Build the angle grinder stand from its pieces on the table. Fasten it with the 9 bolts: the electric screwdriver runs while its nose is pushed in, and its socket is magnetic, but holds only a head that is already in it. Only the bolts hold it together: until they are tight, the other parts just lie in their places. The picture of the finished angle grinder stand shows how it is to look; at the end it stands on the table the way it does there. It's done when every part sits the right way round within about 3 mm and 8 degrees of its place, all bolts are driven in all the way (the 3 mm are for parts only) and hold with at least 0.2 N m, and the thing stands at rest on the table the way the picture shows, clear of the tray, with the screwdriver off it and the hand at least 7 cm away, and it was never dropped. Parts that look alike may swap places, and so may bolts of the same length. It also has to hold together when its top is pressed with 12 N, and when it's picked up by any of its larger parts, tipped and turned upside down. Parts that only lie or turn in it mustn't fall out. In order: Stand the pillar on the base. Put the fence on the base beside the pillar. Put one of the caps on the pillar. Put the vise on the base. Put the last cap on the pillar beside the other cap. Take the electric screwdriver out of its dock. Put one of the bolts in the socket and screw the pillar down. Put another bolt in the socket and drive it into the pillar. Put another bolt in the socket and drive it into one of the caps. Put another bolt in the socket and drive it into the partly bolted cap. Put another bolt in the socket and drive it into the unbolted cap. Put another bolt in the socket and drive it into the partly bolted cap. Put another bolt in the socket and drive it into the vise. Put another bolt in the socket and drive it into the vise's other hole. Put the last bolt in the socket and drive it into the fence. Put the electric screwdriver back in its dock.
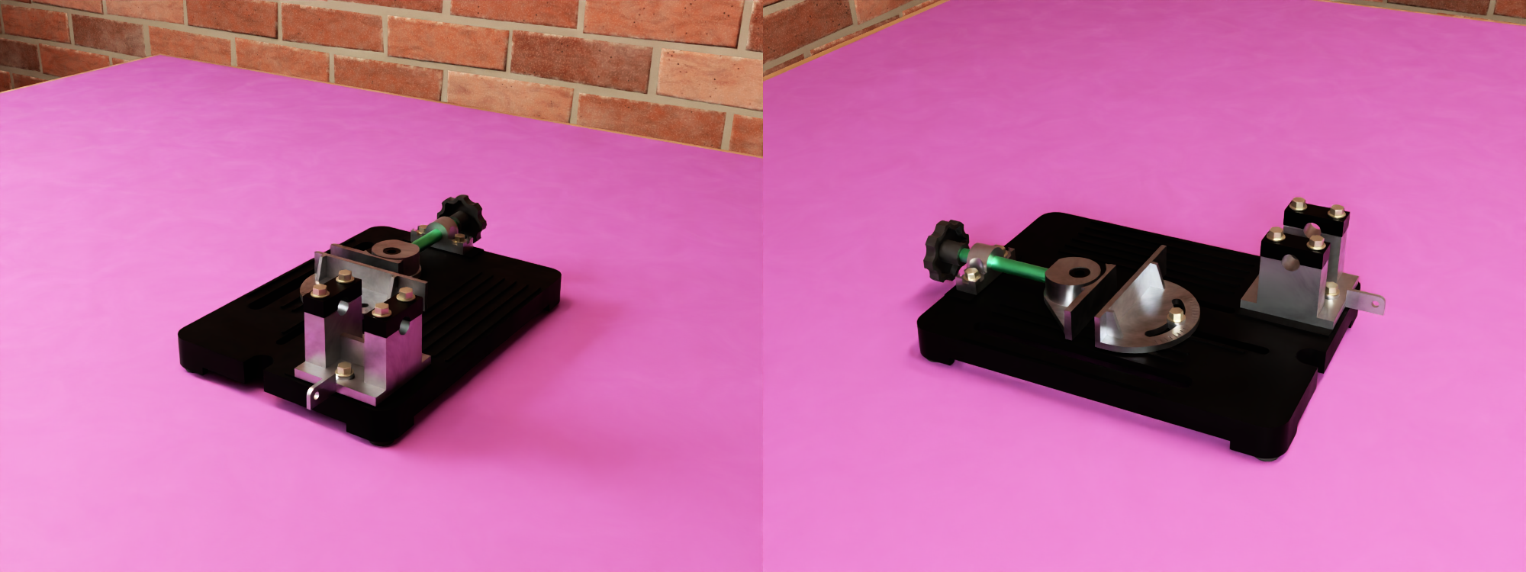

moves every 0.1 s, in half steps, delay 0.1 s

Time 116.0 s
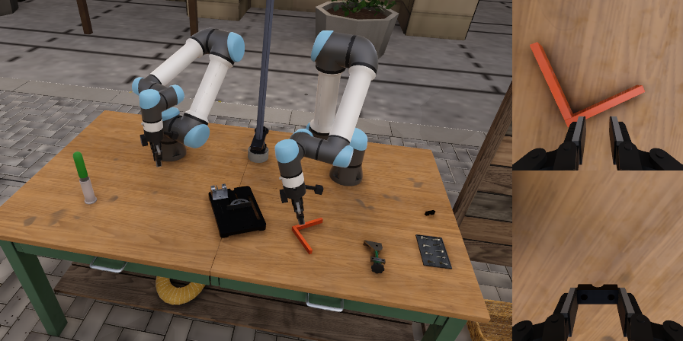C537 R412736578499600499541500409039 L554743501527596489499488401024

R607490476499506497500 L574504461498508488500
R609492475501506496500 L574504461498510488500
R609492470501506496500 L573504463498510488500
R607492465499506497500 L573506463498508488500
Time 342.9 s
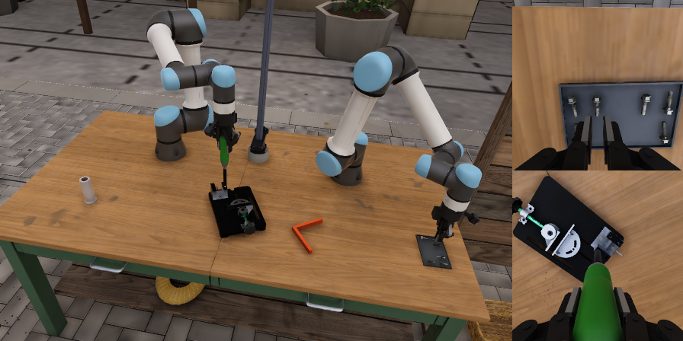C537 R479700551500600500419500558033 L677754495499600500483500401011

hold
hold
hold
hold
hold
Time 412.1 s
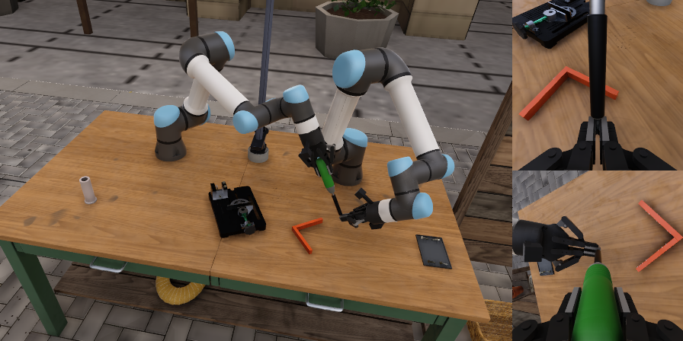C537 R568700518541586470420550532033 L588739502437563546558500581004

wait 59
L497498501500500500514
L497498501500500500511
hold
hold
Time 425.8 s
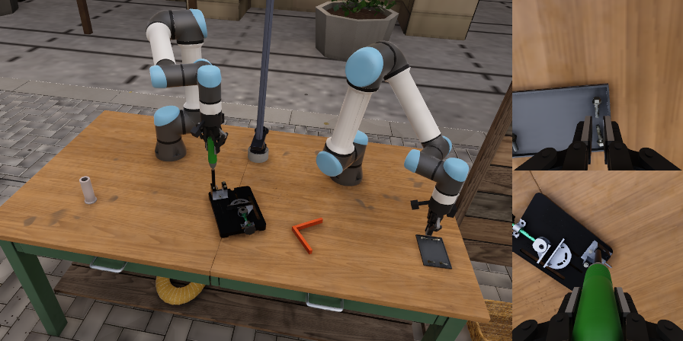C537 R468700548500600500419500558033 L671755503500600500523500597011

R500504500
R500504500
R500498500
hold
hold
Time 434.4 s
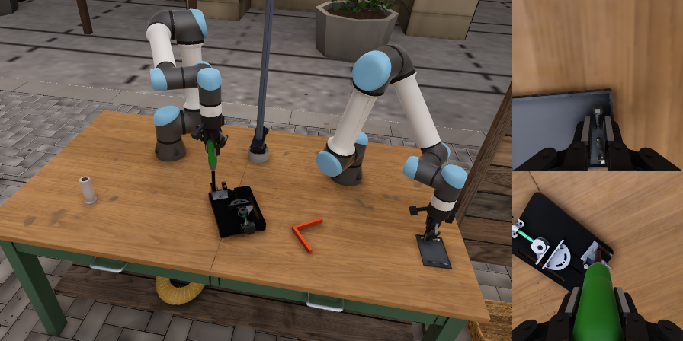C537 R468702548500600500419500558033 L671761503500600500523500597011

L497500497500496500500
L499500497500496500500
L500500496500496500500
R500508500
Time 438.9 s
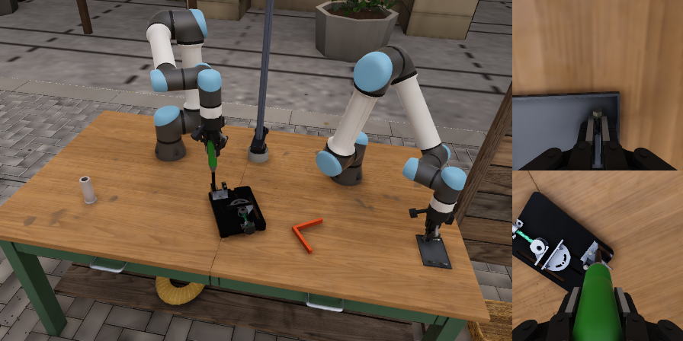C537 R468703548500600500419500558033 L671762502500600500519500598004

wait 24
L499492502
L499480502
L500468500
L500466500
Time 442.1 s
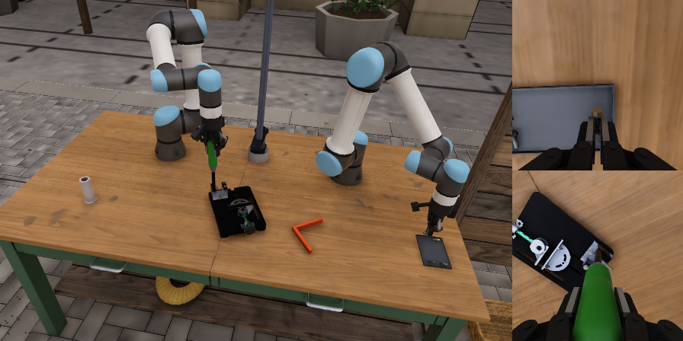C537 R468703548500600500419500558033 L671754502500600500519500598004

hold
hold
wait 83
R500504500 L496500500
R500498500 L483498500503502503500
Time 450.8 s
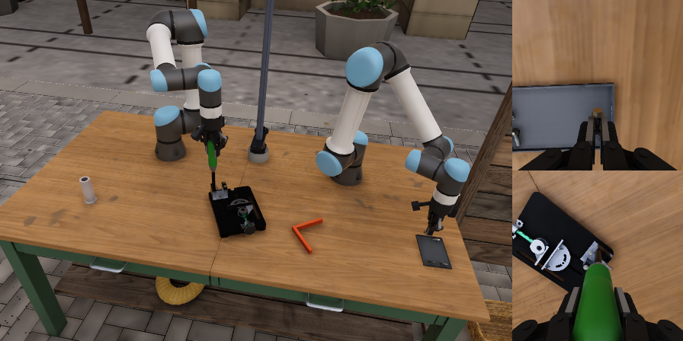C537 R468703548500600500419500558033 L670754502500600500519500598004

R502486501 L470496499506504507500
R504468501 L459492501506506511500
R517454496497500497500 L446492500509508514500
R545450484497500492500 L434490499510510517500
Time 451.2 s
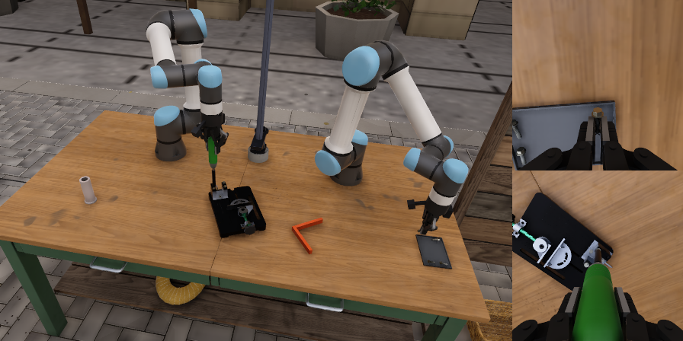C537 R469697548501600499419502558033 L662753502493600506523496597004

R574460476495500491500 L425490500511512520500
R595474473492500488500 L423490499513512522500
R602486472491500486500 L422492501514512525500
R604494471491500486500 L420492500513512527500
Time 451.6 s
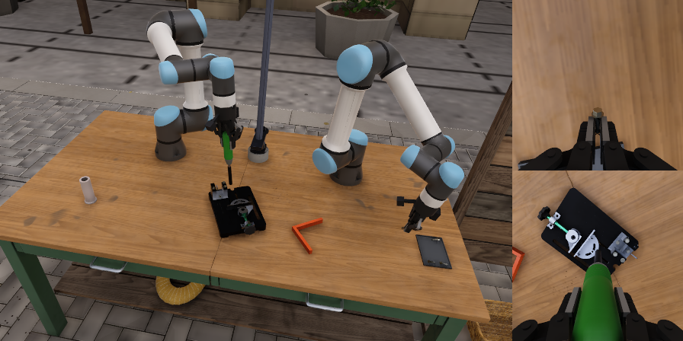C537 R488691542508599494419511558033 L645751502479596516533492594004

R606498472491500486500 L421490498513512527500
R606500472489500485500 L419490498513512527500
R604500471489500485500 L419490498512510529500
R607500470491500486500 L419490498512510529500
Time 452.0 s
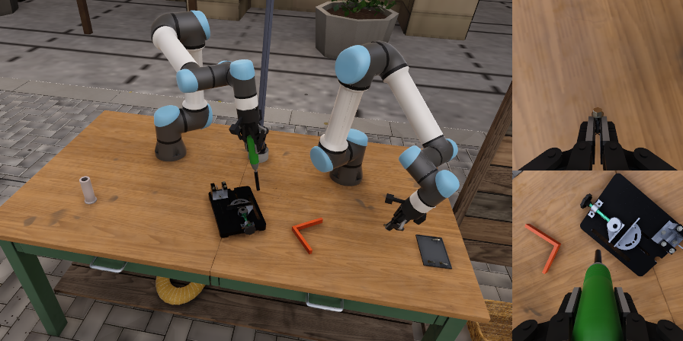C537 R511691536518598487421522557033 L628748502463589527542490590004

R609500470491500486500 L421490498512510529500
R609500470489500485500 L422490497510510528500
R607498470489500485500 L423490497510510528500
R604498471491500486500 L425490500508508527500
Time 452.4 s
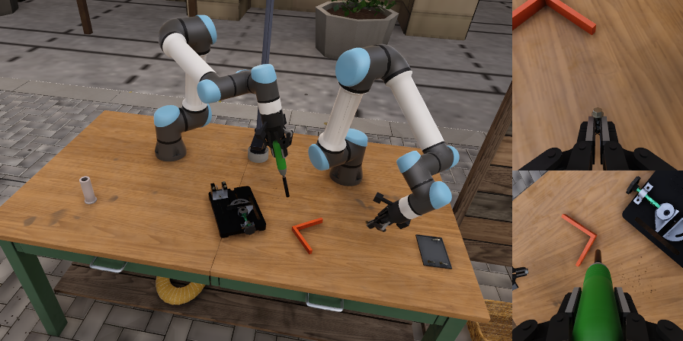C537 R534691529526594480423533555033 L611746502450578537551492586004

R604502471491500484500 L426492501507508526500
R603508470490500483500 L436492498506506522500
R597514468489500485500 L446492495505504519500
R584522469490500487500 L458494496503504514500
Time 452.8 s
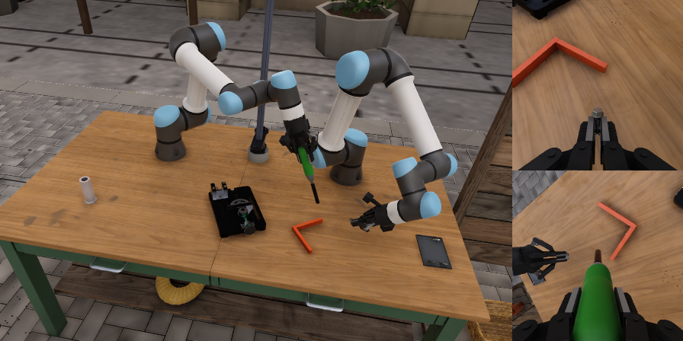C537 R556693522535590474427544553033 L596744502441568544556496582004

R566526475492500488500 L468496498502502512500
R542526480 L478498500501502509500
R524524488496500494500 L485498500501500507500
R514518493 L487500499500500504500
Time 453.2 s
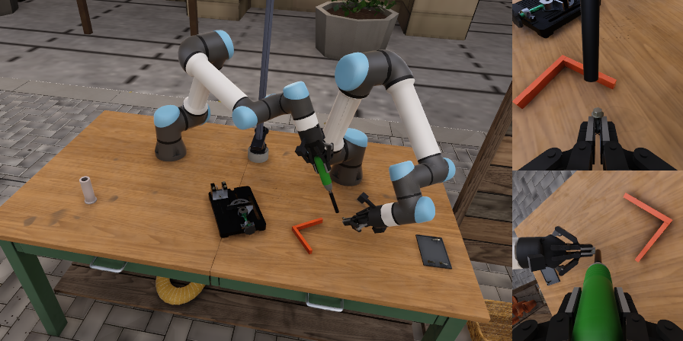C537 R567699518540587471429549551033 L591743501437563545558499581004

R508512497 L490500498
L496500499501500503500
L500498500
L500500500500500500500
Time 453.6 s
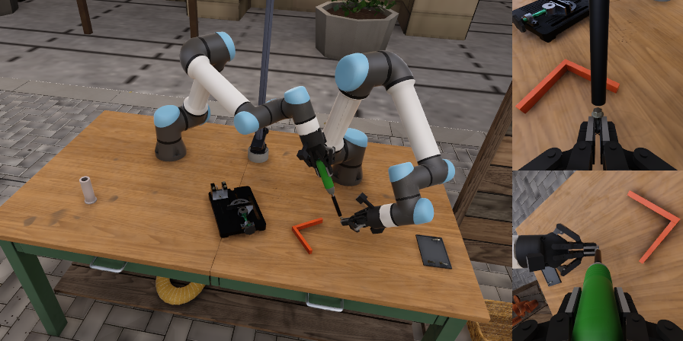C537 R568701518541587471430550551033 L590743501436562546558499581004

hold
L500500500
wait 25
L499498502
L497494503
L494492504
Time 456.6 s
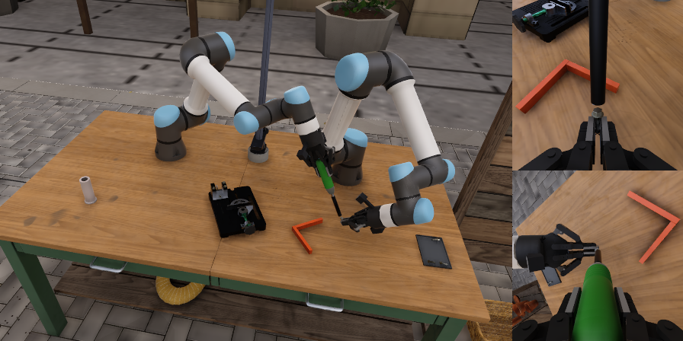C537 R568701518541587471430550551033 L590743501437562546558499581004

L494492504
L496490505
L497490503
R501500498 L495488502
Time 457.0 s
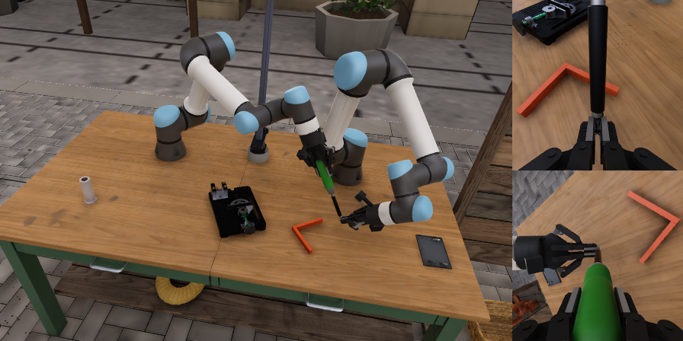C537 R568700518541587471430550551033 L589741502437563546558500581004

L494490504
R501504498497496501500 L494490504
R501506498494486504500
R500506500489480506500
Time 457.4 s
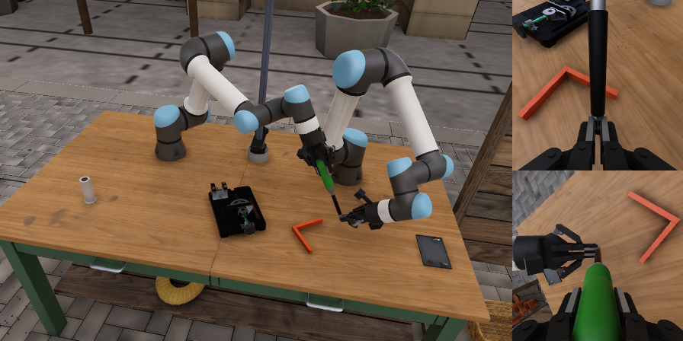C537 R568700518541587471428550548033 L588740503437563546558499581004

R500504500488476508500
R500504500491480507500
R501504498494490504500
R501504498497496501500
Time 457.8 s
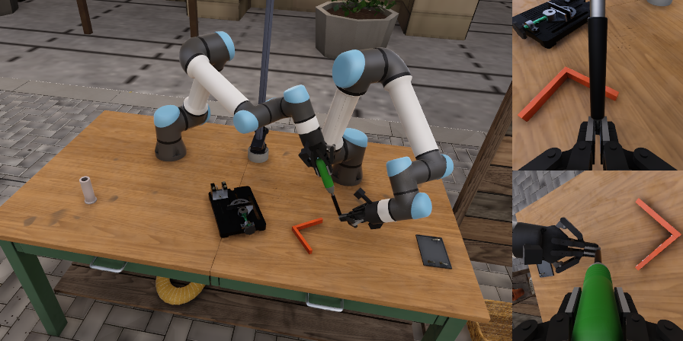C537 R567700518541587471420549534033 L588740503437563546558499581004

hold
hold
hold
hold
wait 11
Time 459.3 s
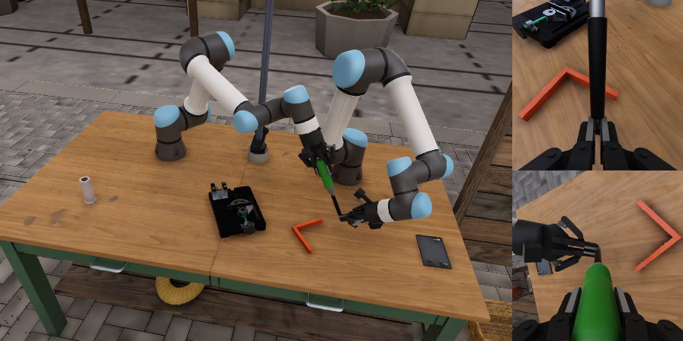C537 R567700518541587471419549532033 L588740503437563546558499581004

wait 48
L500498500502500501511
hold
hold
hold
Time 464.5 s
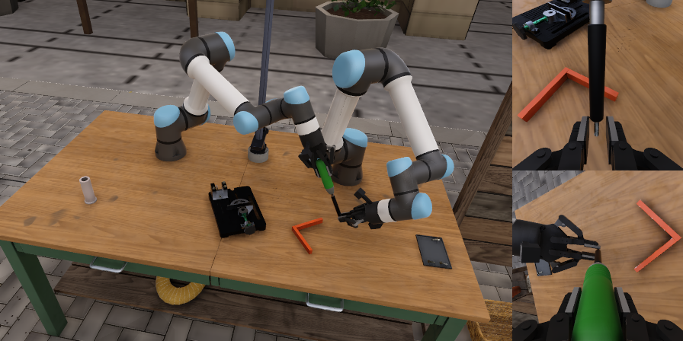C537 R568701517541587471419549532033 L588740503437562546558499581017

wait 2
R499496502
R497490503 L503498499
R491480505 L509494495
R486468509 L514488493
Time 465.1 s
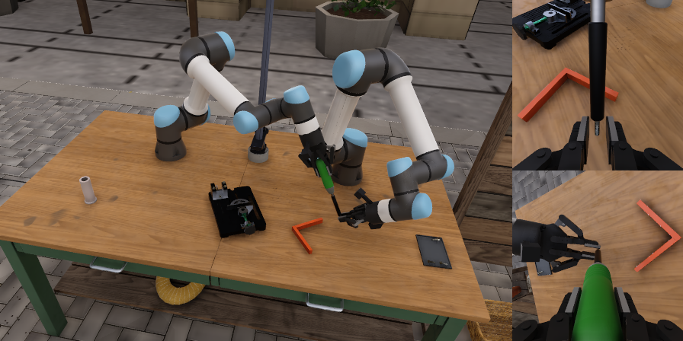C537 R567700518541587471419549532033 L588739503437562546558499581017

R474460516502502501500 L518484488
R452458522505504504500 L525478482499500497500
R431460526508504507500 L533478477499498493500
R416464531511504511500 L549484474497494486500
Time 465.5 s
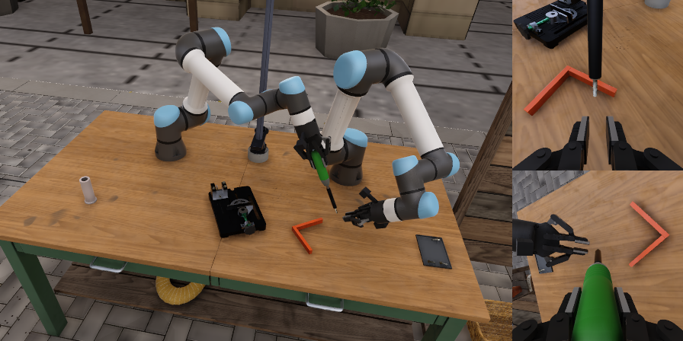C537 R559692522539588472419547535033 L593735499437563545558499582017

R407472532510504513500 L562494475497492480500
R402482536510506513500 L571502473495490474500
R400490535511506511500 L574510472493490474494
R398490534513506512500 L575516474493488474500
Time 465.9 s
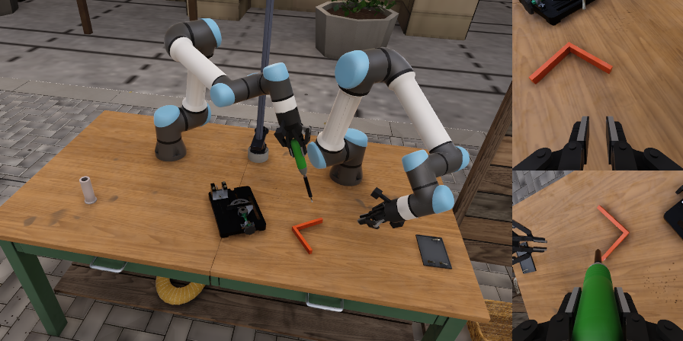C537 R539687529531592477417538541033 L607734493445574539552493585016

R398488534512506513500 L576520477492488471500
R397488536512506513500 L574522476490488470500
R395490535510506513500 L574524476490488470500
R396492534510506513500 L572526477490486472500
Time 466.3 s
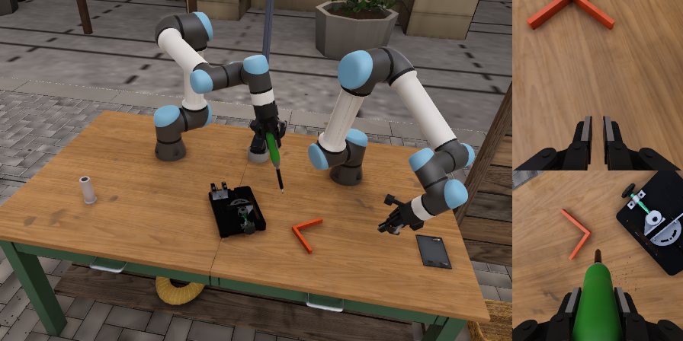C537 R517685537523596484416527547033 L623739488458586530542488590011

R398492534511506515500 L572528477488486471500
R398492534511506515500 L573528480488486471500
R397494536509506514500 L577526481487486473500
R396498534510506513500 L577526479487486473500
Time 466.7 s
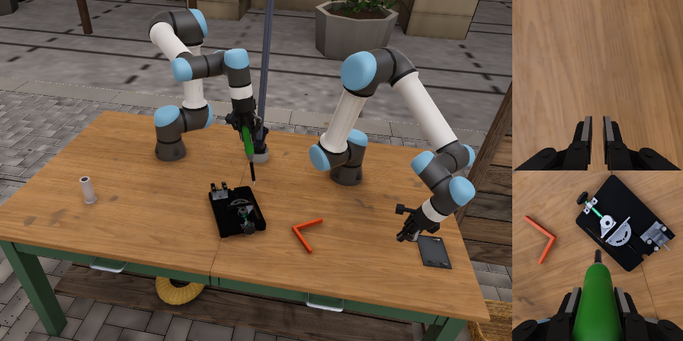C537 R498684544514598490416517552033 L637744483471593521531488594011

R397502530510506513500 L576526477487484473500
R403508528510506513500 L574528478486484475500
R416514527507504514500 L570528481487486478500
R440524521506504511500 L562522484489488480500
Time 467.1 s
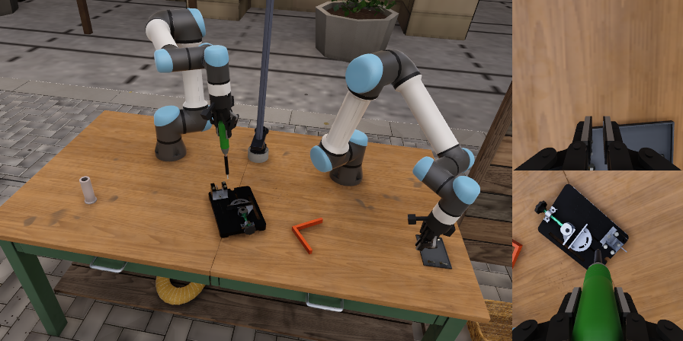C537 R476685551506600496418507556033 L654749479487599510518493598011

R460532514505504509500 L553518487490490483500
R481532505 L540516490490492487500
R494524500501500503500 L528512494493494491500
R500516500 L514506497
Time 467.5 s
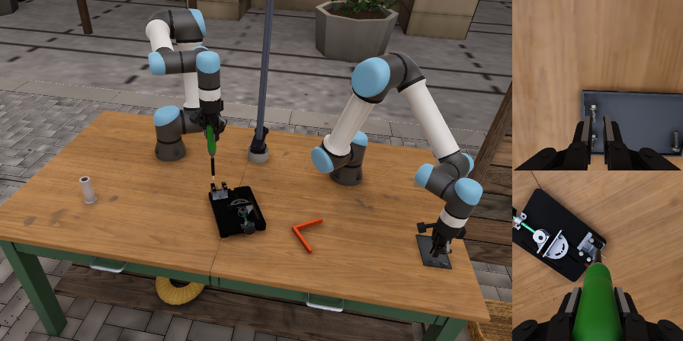C537 R467692554500600500419501558033 L666754475498600501509499600011

R500512500
L501500498
hold
R500498500 L500500500
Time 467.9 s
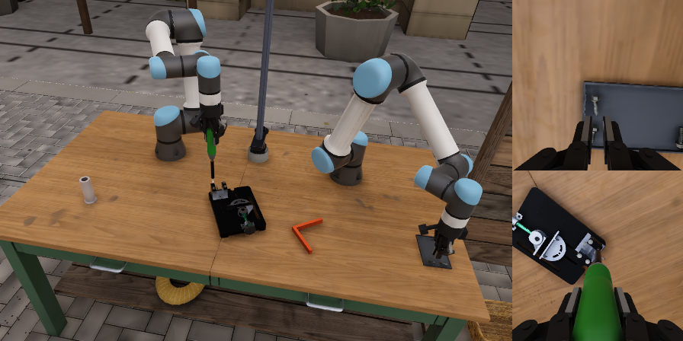C537 R467694554500600500419500558033 L667754475499600500508500600011

hold
hold
hold
hold
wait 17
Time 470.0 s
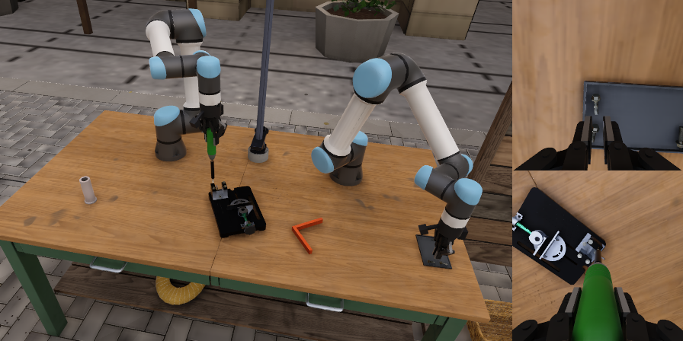C537 R467694554500600500419500558033 L667754475500600500508500600011

hold
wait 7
R500500500
R497504501
R497506501
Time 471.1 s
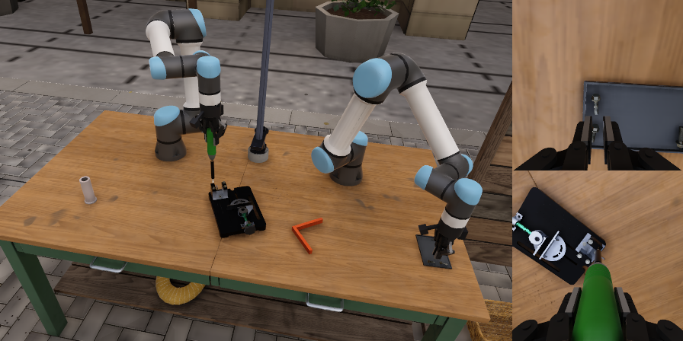C537 R466695555500600500419500558033 L667754475500600500508500600011

R500506500
R500506500
R500508500
R500508500
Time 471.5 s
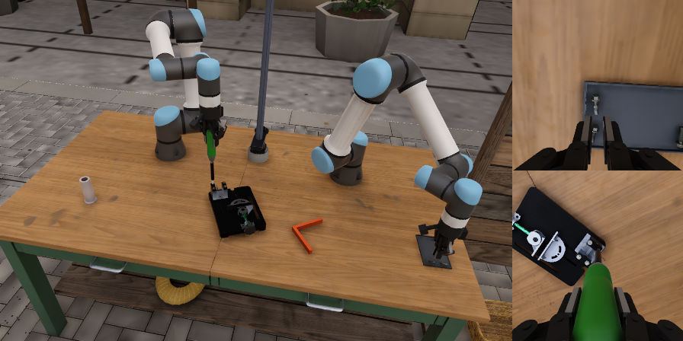C537 R466697554500600500419500558033 L667754475500600500508500600011

R500508500
R500508500
R500508500
R500506500
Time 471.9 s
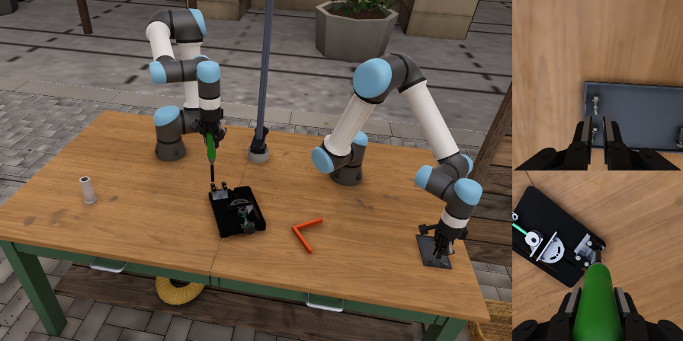C537 R466699554500600500419500558033 L667754475500600500508500600011

R500506500
R500506500
R500504500
R500502500
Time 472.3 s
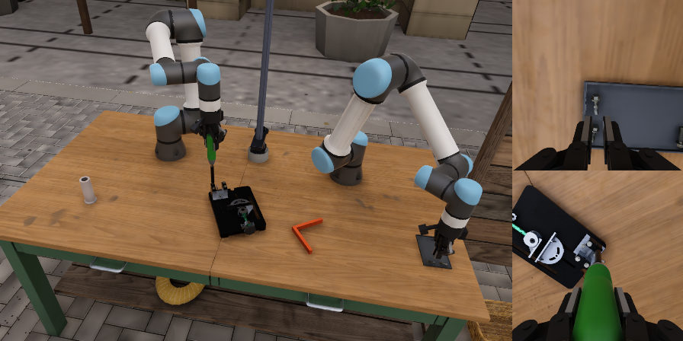C537 R466700554500600500419500558033 L667754475500600500508500600011

R500498500
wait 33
R498498499
hold
R498496499
hold
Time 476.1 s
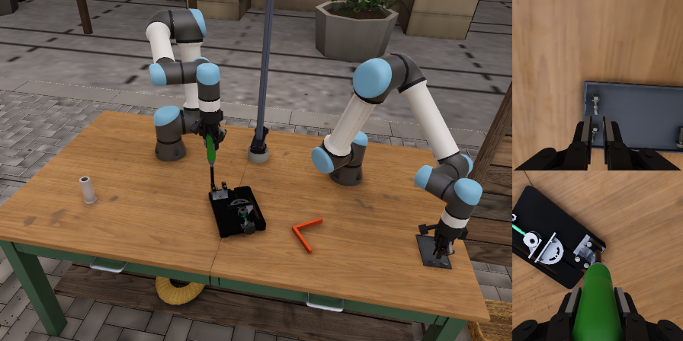C537 R466700554500600500419500558033 L667754475500600500508500600011

hold
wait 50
R500502500
R500506500
R500508500
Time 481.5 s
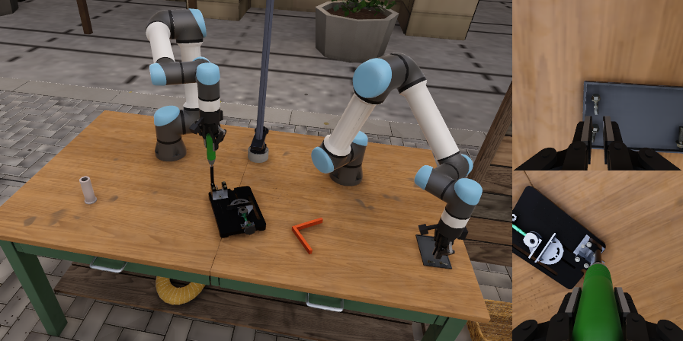C537 R466701554500600500419500558033 L667754475500600500508500600011

R500510500
hold
hold
hold
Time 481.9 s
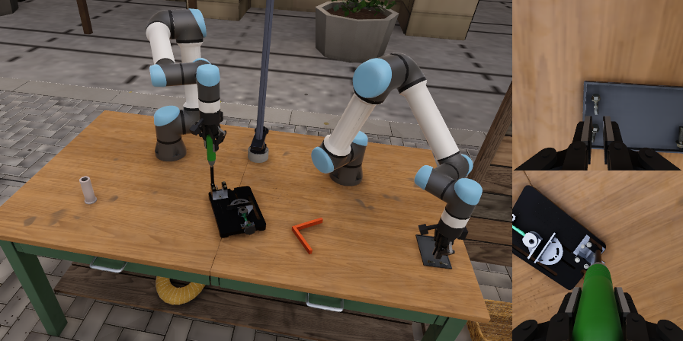C537 R466701554500600500419500558033 L667754475500600500508500600011

hold
hold
R500508500
L500502500500498500503
